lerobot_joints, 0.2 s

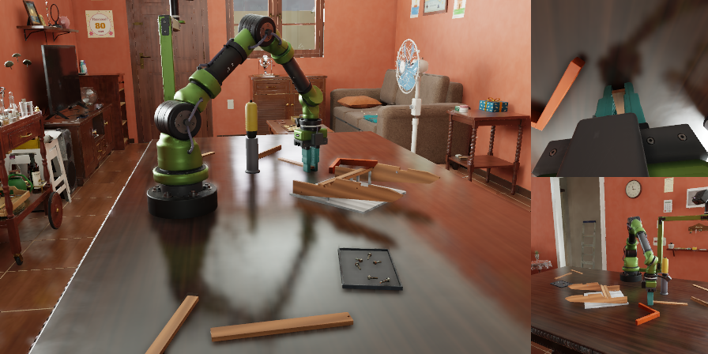R joints -28 44 12 90 -26 55 99, 383 288 12, 0 0 -100, -93 -37 0, 17. Camera 73 -1130 382, 11 96 -27, 99 -12 -2
{"j1.pos": -28.3, "j2.pos": 44.0, "j3.pos": 12.2, "j4.pos": 89.8, "j5.pos": -26.2, "j6.pos": 55.2, "j7.pos": 98.7, "grip.pos": 18}

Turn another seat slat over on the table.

{"j1.pos": -28.6, "j2.pos": 44.1, "j3.pos": 11.9, "j4.pos": 89.6, "j5.pos": -26.5, "j6.pos": 55.4, "j7.pos": 98.8, "grip.pos": 34}
